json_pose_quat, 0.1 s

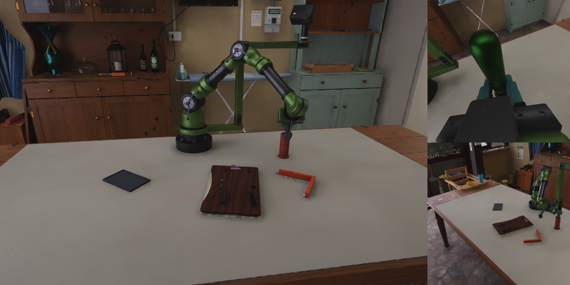R 177 372 156, -83 21 -52, 25 97 0, 32. Camera 1257 -93 507, -92 14 -36, 15 99 0
{"arm": {"position": [0.177, 0.372, 0.156], "rotation": [0.486, -0.109, -0.865, -0.062], "gripper": 0.032}}

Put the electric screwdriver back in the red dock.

{"arm": {"position": [0.178, 0.372, 0.141], "rotation": [0.486, -0.109, -0.865, -0.063], "gripper": 0.022}}
